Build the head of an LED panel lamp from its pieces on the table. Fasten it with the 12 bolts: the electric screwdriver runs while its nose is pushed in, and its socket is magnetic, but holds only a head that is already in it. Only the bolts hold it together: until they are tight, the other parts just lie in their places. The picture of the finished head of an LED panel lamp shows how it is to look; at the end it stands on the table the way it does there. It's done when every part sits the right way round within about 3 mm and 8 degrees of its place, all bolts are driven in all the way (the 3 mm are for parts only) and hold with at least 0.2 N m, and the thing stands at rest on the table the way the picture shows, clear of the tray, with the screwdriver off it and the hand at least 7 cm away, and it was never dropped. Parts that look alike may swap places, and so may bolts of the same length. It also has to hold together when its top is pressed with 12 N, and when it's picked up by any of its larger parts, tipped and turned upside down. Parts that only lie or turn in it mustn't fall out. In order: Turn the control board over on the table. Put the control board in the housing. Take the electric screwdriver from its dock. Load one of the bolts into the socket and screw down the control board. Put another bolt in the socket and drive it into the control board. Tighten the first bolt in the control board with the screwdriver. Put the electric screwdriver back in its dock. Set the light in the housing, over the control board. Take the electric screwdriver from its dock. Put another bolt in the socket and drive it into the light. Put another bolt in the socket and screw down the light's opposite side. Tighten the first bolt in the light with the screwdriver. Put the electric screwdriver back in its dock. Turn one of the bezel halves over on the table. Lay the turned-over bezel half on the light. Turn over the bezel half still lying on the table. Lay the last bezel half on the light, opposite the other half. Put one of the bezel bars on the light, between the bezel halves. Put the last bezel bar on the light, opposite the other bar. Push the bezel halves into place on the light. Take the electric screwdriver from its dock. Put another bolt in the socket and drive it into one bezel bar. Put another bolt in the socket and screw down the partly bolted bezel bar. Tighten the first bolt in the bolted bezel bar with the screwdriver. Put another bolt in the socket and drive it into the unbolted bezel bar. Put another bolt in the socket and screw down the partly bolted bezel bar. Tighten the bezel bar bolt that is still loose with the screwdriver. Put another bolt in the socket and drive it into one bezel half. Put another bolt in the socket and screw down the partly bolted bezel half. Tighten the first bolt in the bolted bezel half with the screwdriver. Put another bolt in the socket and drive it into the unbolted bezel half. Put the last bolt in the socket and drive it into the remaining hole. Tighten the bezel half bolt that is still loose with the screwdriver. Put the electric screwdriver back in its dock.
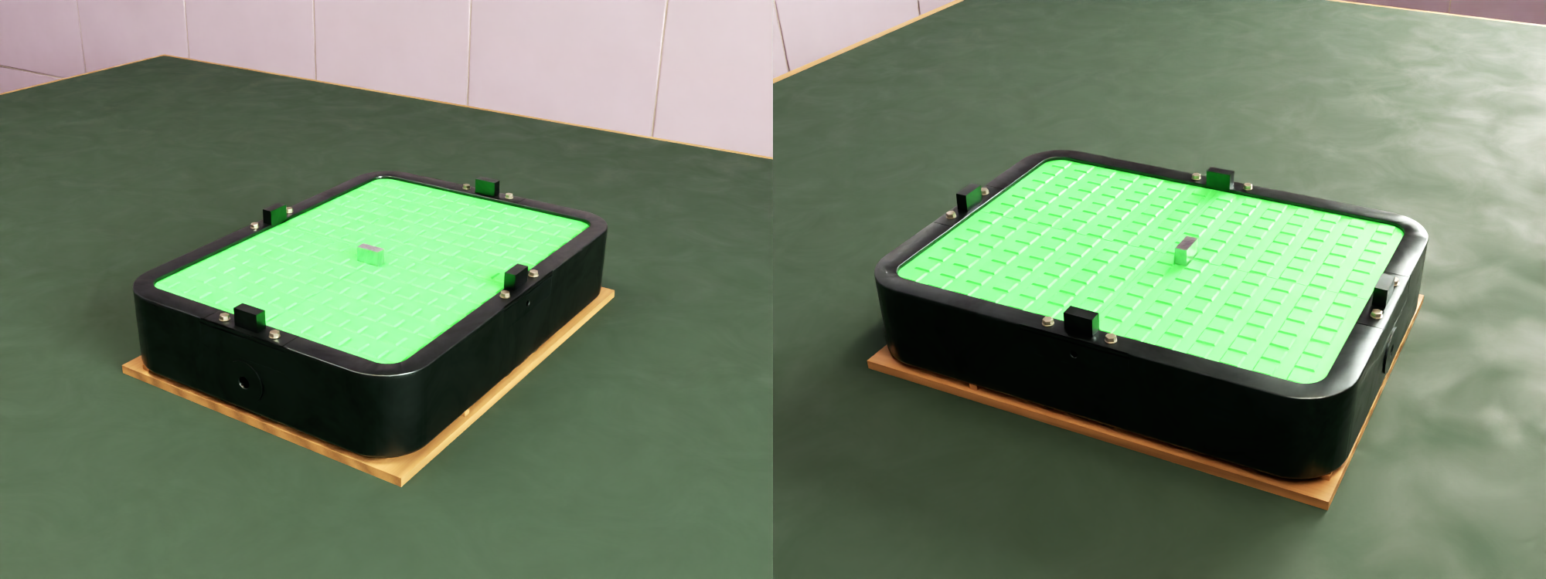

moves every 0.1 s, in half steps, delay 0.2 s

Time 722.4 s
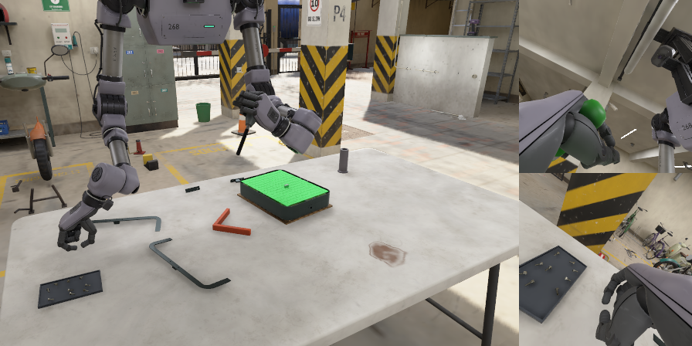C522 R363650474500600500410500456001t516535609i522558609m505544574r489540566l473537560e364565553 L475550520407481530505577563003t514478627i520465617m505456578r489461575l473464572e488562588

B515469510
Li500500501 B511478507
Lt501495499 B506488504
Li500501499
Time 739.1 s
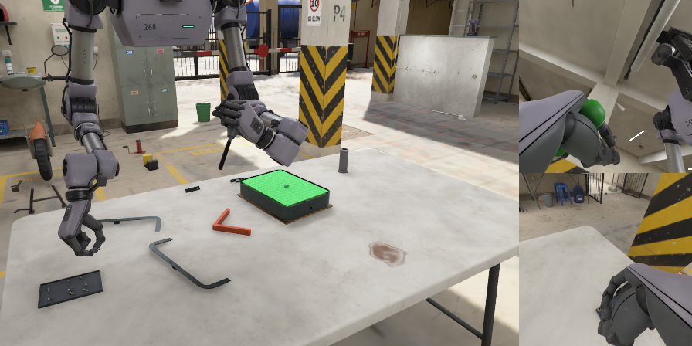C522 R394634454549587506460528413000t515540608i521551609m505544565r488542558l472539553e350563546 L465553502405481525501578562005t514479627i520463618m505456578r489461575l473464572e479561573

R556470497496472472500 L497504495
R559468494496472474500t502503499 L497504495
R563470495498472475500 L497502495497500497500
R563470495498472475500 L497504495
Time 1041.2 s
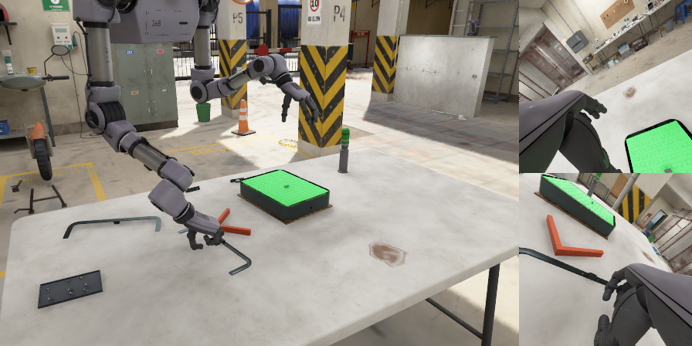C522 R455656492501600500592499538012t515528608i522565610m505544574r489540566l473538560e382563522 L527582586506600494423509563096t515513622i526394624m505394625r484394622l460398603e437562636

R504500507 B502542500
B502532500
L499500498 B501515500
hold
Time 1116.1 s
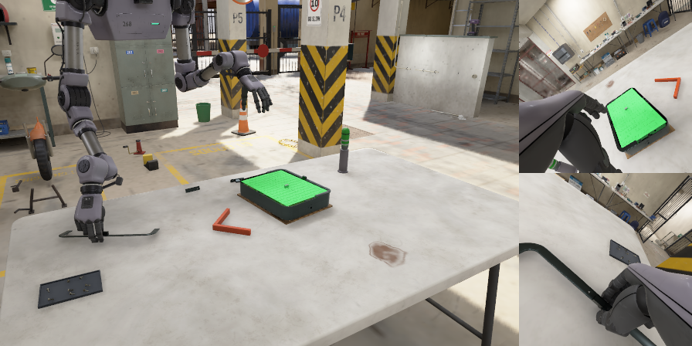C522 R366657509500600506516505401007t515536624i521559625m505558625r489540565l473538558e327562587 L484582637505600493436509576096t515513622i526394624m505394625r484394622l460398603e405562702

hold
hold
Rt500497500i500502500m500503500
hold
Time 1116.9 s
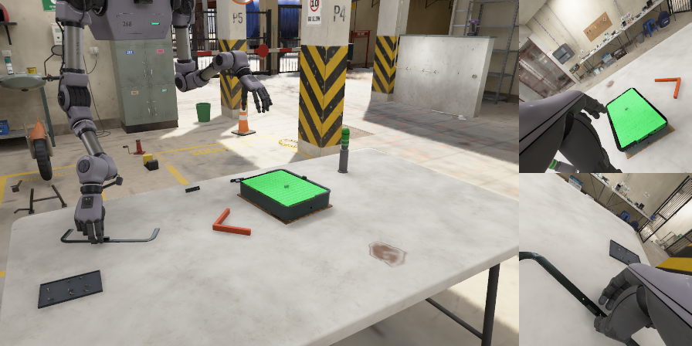C522 R366657509500600505516505401019t515530624i522564625m505564625r489540566l473538560e327562587 L484582637505600493436509576096t515513622i526394624m505394625r484394622l460398603e405562702

Rt500498500i500502500m500502500
R500496500
R500490500i500501500
R500476500
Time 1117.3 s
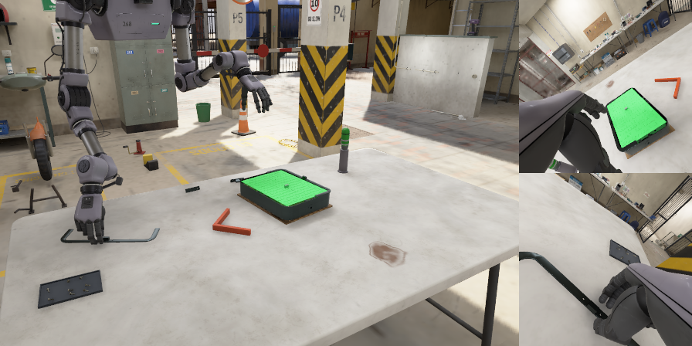C522 R366657509500600505516505401025t515527624i522567625m505567625r489540566l473538560e326562587 L484582637505600493436509576096t515513622i526394624m505394625r484394622l460398603e405562702

R498464500
R498458500
R500462500
R500478500
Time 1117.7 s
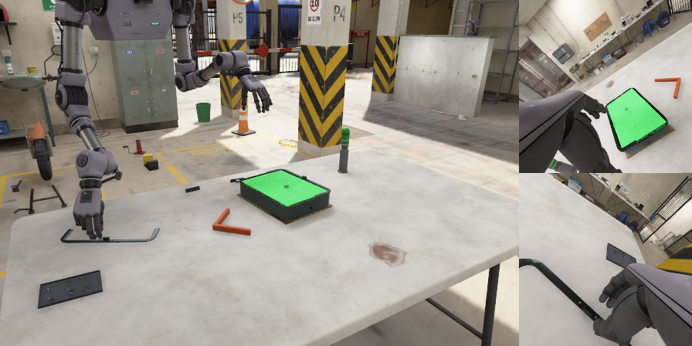C522 R366650509500600505516505401026t515527624i522568625m505568625r489540566l473538560e322562589 L484582637505600493436509576096t515513622i526394624m505394625r484394622l460398603e405562703

hold
R500500500
hold
hold
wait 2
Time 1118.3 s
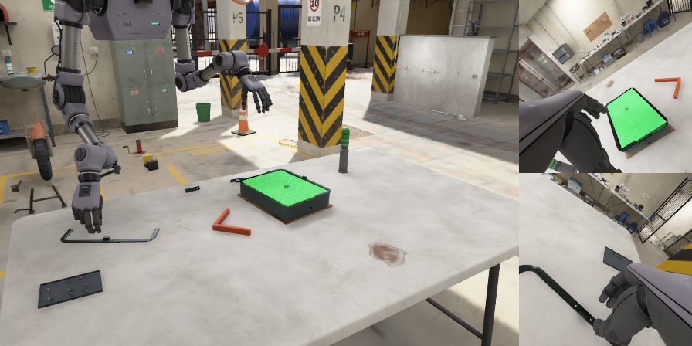C522 R366647509500600506516505401026t515527624i522568625m505568625r489540566l473538560e320562590 L484582637505600493436509576096t515513622i526394624m505394625r484394622l460398603e405562702

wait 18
Rt500495502i500506502m500495497
Rt500483503i502519503m500483485
Rt500471501i502528501m500476465
Rt501469497i503528497m500483461
Rt501478496i502518496m500494472
Rm500499487
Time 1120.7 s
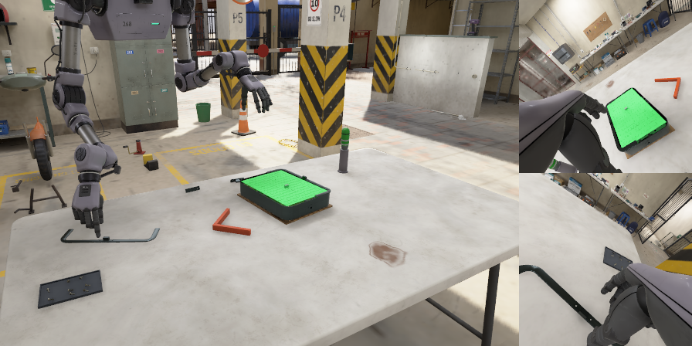C522 R366647509500600506516505401057t515498626i525597627m505543590r489540566l473538560e320562590 L484582637505600493436509576096t515513622i526394624m505394625r484394622l460398603e405562702

Rt500496499m500500494
Rm500501496
Rm500501497
hold
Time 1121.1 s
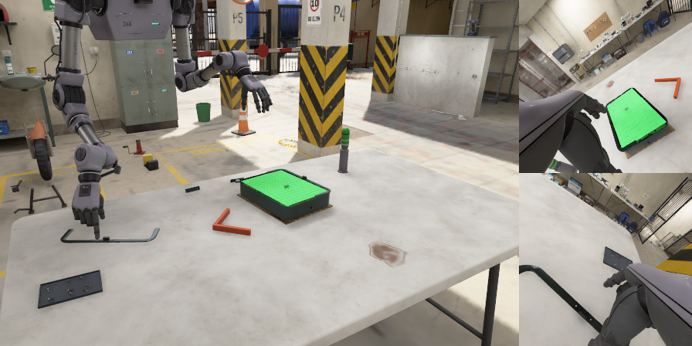C522 R366647509500600506516505401071t515488623i526603625m505543576r489540566l473538560e320562590 L484582637505600493436509576096t515513622i526394624m505394625r484394622l460398603e405562702

hold
Rt500503501i500497501
R500500502500502500500t500506501i500493500
R499500504500504500500t500509501i499491500
R498500510500508500500t500510500i499491499
R497500512498510500500t499510499i499491496
R496500516498512500500t500510494i500490491
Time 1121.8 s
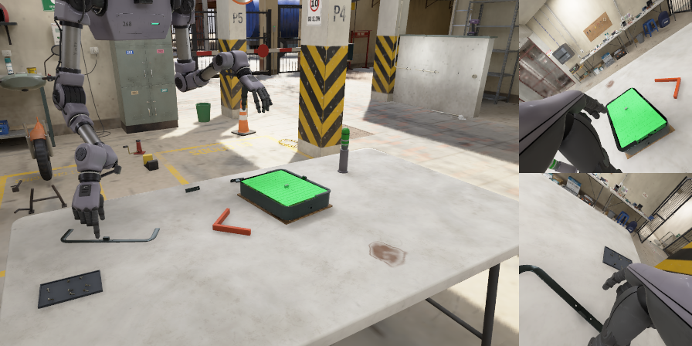C522 R366647509500600506514505401058t515496624i525594626m505543574r489540566l473538560e320562591 L484582637505600493436509576096t515513622i526394624m505394625r484394622l460398603e405562702

R496502516498514500500t500511490i499490488
R494504517498516500500t500510486i499491488
R492506517498516500500t500510490i499491493
R490506516498516501500t500510494i499491497
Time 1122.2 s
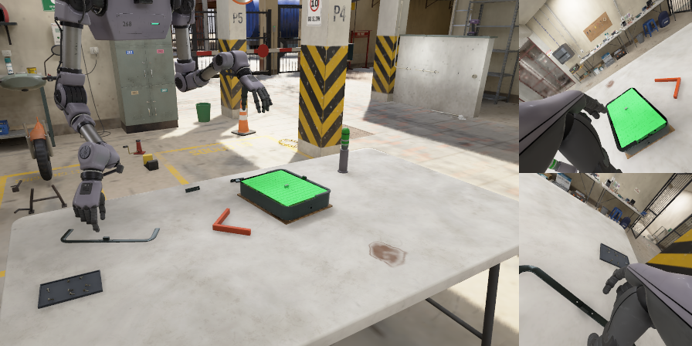C522 R366648512501600504504504400036t515511616i524580614m505543574r489540566l473538560e320562594 L484582637505600493436509576096t515513622i526394624m505394625r484394622l460398603e405562702

R490508514498516501500t500509498i500497499
R491510512498514500500i500496500
R488514507498514500500i500496499m500500499r500500499l500500499
R484516506498514501500t501510497i499489496m500500497r500500497l500500498
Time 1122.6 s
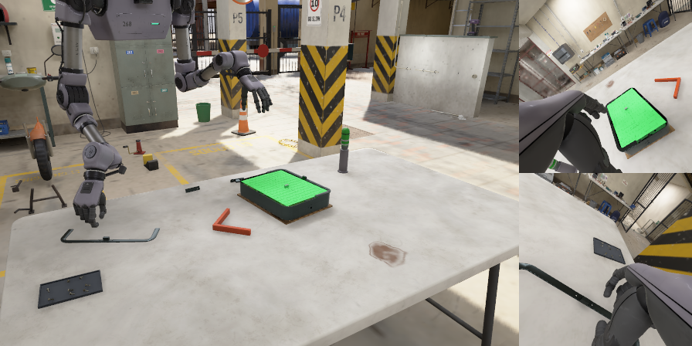C522 R364649516501600502493502400020t515522608i523571609m505543574r489540566l473538560e321562597 L484582637505600493436509576096t515513622i526394624m505394625r484394622l460398603e405562702

R483518504496514501500t501513496i499487494m500500497l500500497
R483518504496514501500t502519493i499483492m500500497r500500497
R483516502498514501500t502515495i499487495m500500497r500500497l500500498
R485514501498510500500t499490504i501510506m500500503r500500503l500500503
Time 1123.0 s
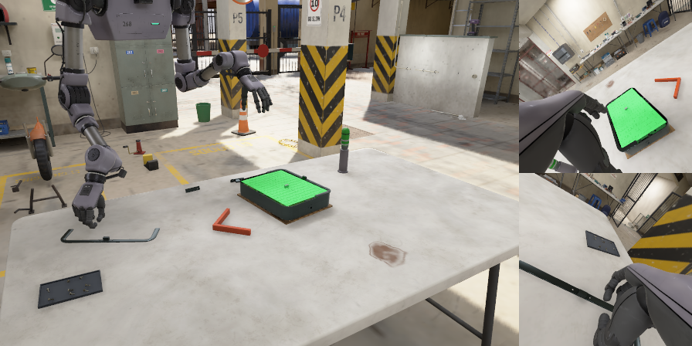C522 R360653517500600500482500402001t516534605i522558604m505543571r489540563l473538557e322562597 L484582637505600493436509576096t515513622i526394624m505394625r484394622l460398603e405562702

R490512500500506500500t499487505i501512507
R494506501
R500500500500502500500
R500500500
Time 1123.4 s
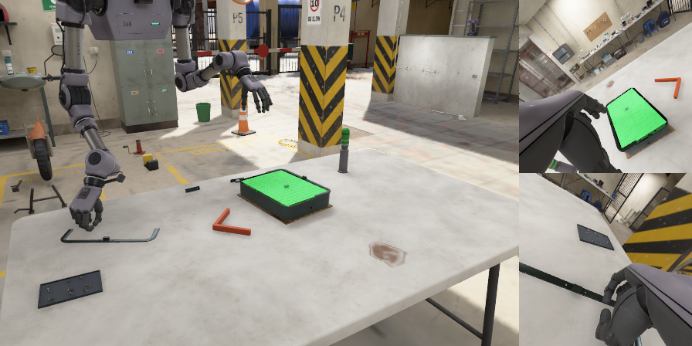C522 R357655517500600499476499403008t516530607i522563609m505543573r489540565l473538559e323563596 L484582637505600493436509576096t515513622i526394624m505394625r484394622l460398603e405562702

hold
hold
hold
B503501499
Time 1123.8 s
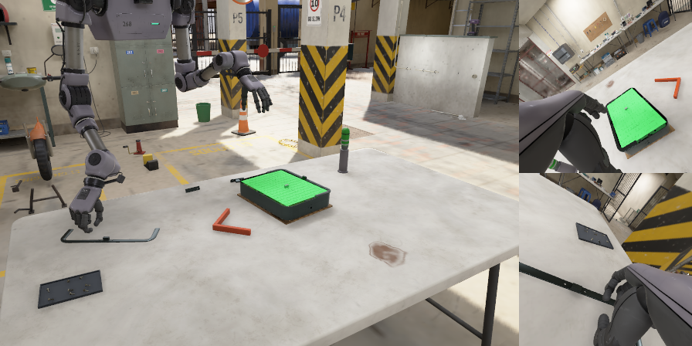C522 R357655517500600499475499403011t516528608i522565610m505543574r489540566l473538560e323563596 L484582637505600493436509576096t515513622i526394624m505394625r484394622l460398603e405562702

B513504496
B528509491
B539512488
B540513488
B532510490
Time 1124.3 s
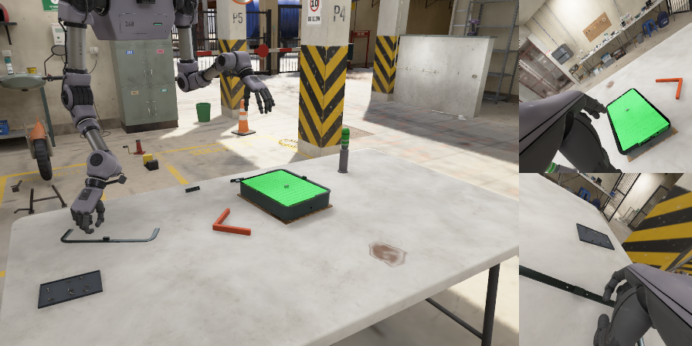C522 R362656514500600499474499404011t516528608i522565610m505543574r489540566l473538560e331563593 L491582631505600493437509577096t515513622i526394624m505394625r484394622l460398603e416562697

B517505494
hold
hold
R498500501
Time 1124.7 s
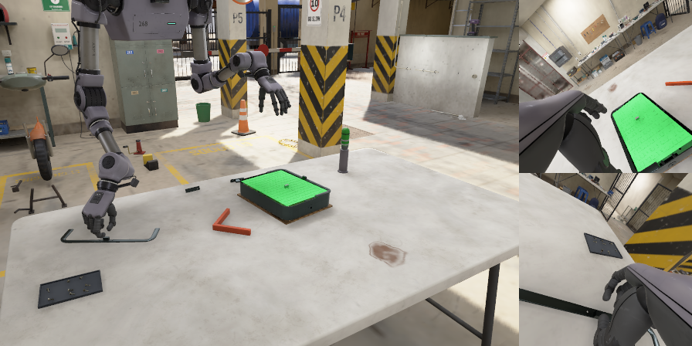C522 R371655509500600499471499404011t516528608i522565610m505543574r489540566l473538560e339563590 L503582623505600493439509579096t515513622i526394624m505394625r484394622l460398603e426562693

hold
hold
hold
hold
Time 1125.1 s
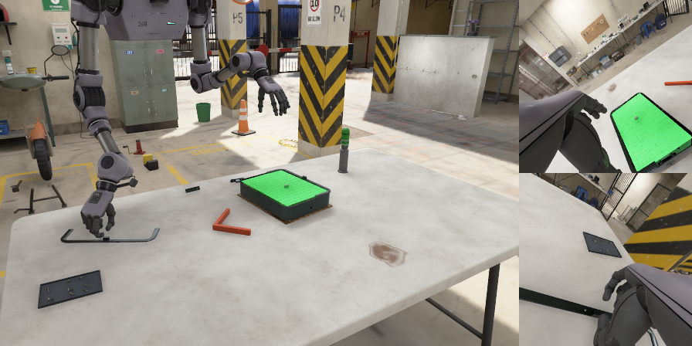C522 R370655510500600499471499404011t516528608i522565610m505543574r489540566l473538560e339563590 L502582624505600493439509579096t515513622i526394624m505394625r484394622l460398603e425562693

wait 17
R500506500
R500512500
R500518500
R500522500498500501500
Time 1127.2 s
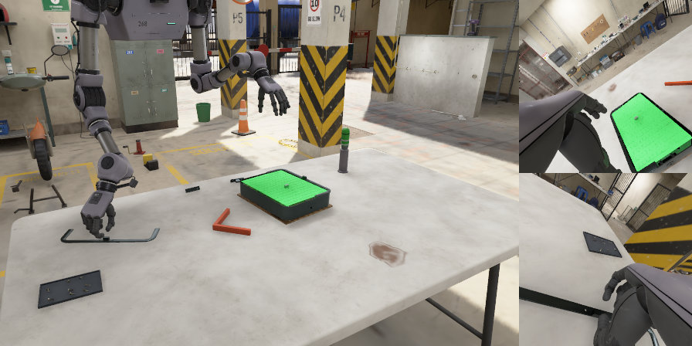C522 R370657510500600499471499404011t516528608i522565610m505543574r489540566l473538560e339563590 L502582624505600493439509579096t515513622i526394624m505394625r484394622l460398603e425562693

R500522500
R500516502500500500500
R500510500
R500508500
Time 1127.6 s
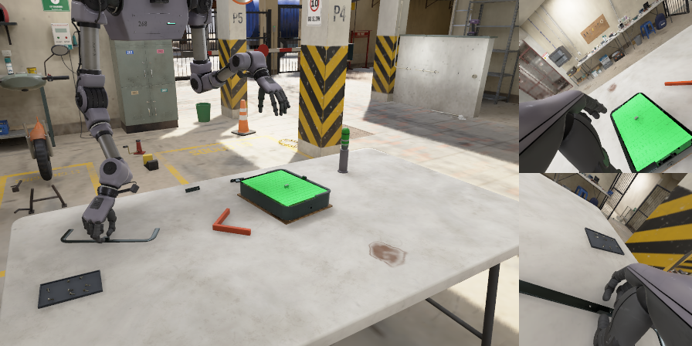C522 R370661510499600498471498404011t516528608i522565610m505543574r489540566l473538560e342563588 L502582624505600493439509579096t515513622i526394624m505394625r484394622l460398603e425562693

hold
R500500500
hold
hold
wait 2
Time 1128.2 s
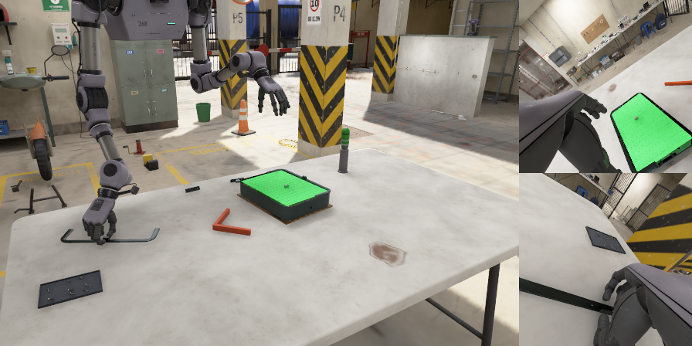C522 R370662510500600499471499404011t516528608i522565610m505543574r489540566l473538560e343563587 L502582624505600493439509579096t515513622i526394624m505394625r484394622l460398603e425562693

hold
hold
R500502500
hold
R500502500
hold
R500502500
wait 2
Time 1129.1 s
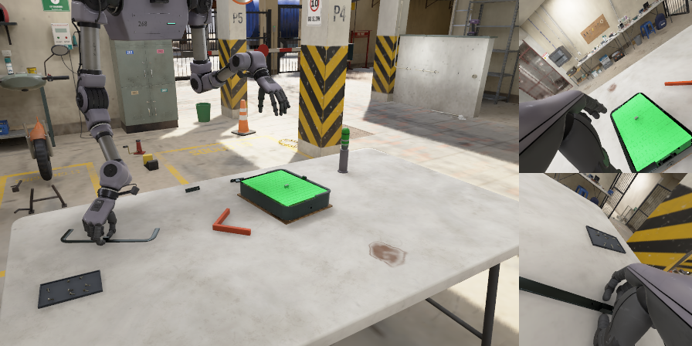C522 R370662510500600499471499404011t516528608i522565610m505543574r489540566l473538560e343563587 L502582624505600493439509579096t515513622i526394624m505394625r484394622l460398603e425562693

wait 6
R500502500
hold
R500502500
Ri500501500
hold
Rt499499501
hold
hold
hold
hold
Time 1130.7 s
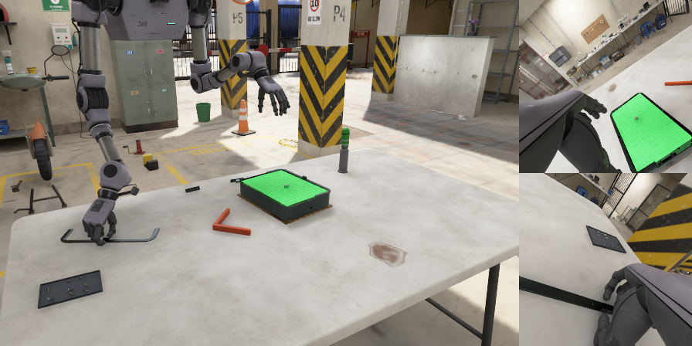C522 R370663509500600499471499404011t515528608i523565609m505543574r489540566l473538560e343563586 L502582624505600493439509579096t515513622i526394624m505394625r484394622l460398603e425562693

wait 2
R500500500t500500501
R500498500t501503500i500497499m500500499r500500499l500500499
R500496500t501504499i500496499m500500497r500500497l500500497
Ri500496499
Rt500503499m500500497r500500497l500500497
Ri500498500m500500497r500500497l500500498
